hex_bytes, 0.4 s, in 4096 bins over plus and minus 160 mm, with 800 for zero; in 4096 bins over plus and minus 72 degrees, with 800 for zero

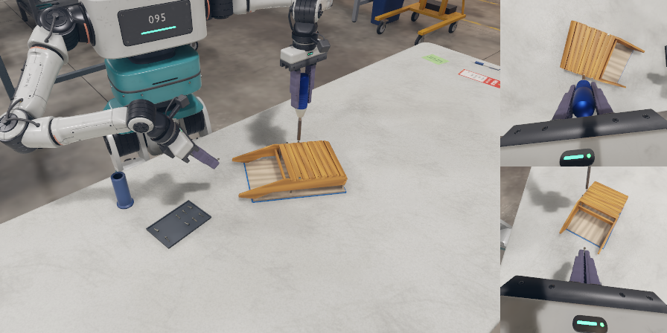R -106 689 861, 55 77 31, 50 -1 -86, 2. L 146 594 1029, 2 100 -1, -82 1 -58, 37. Base. Camera 809, 0 63 77, 100 0 0

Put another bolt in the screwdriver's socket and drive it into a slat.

800800800800800800FFC8058927507C17F681CC99800800800
